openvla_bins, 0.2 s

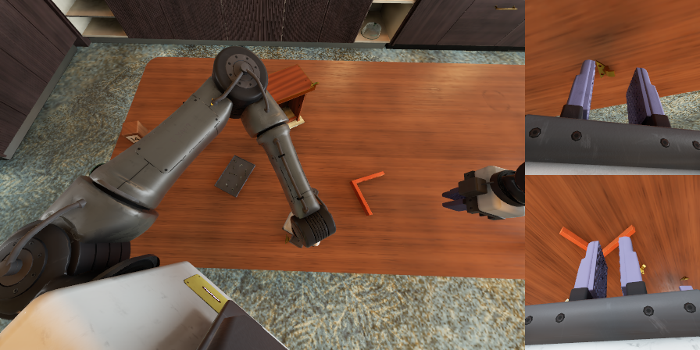R 476 65 438, -1 37 93, -32 88 -35, 17. L 108 171 546, 0 36 93, 87 45 -18, 36. Base. Head 35 69. Camera 641, 0 -36 -93

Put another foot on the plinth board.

128 128 128 128 128 128 45 128 132 128 128 107 73 54 128 128 128 128 128
